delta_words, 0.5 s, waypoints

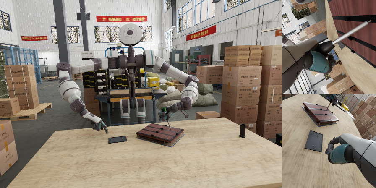R -357 531 1255, 0 100 0, 99 0 -13, 0, tips 44 95 117, 40 136 150, 8 50 80. L 134 440 1297, -64 22 -74, 73 -13 -67, 0, tips 47 -76 128, 30 -50 81, 8 -50 80. Base. Camera 630, -1 19 98, 100 3 0

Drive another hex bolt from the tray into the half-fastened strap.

R right 0 tipaway 0t500500500i500500500m500500500 L right 2 down 6 near 1 tipaway 0t499497498i500493491m500494493 B500500500
